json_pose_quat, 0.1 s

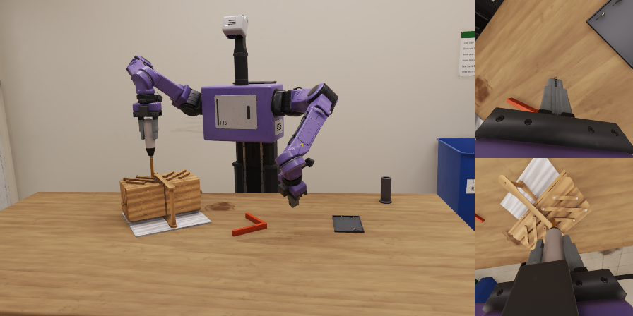R 528 -176 1070, 1 0 -100, 26 -97 0, 35. L 478 360 847, -55 -12 -82, 48 76 -43, 2. Base. Camera 1859 765 1324, -89 -39 -21, -40 92 -4
{"right": {"position": [0.528, -0.176, 1.070], "rotation": [0.001, 0.992, 0.130, 0.004], "gripper": 0.035}, "left": {"position": [0.478, 0.360, 0.847], "rotation": [0.255, -0.308, -0.904, 0.152], "gripper": 0.002}, "base": [0.000, 0.000, 0.000]}

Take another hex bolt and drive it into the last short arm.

{"right": {"position": [0.528, -0.176, 1.067], "rotation": [0.000, 0.992, 0.130, 0.002], "gripper": 0.001}, "left": {"position": [0.482, 0.304, 0.863], "rotation": [0.333, -0.183, -0.904, 0.199], "gripper": 0.000}}
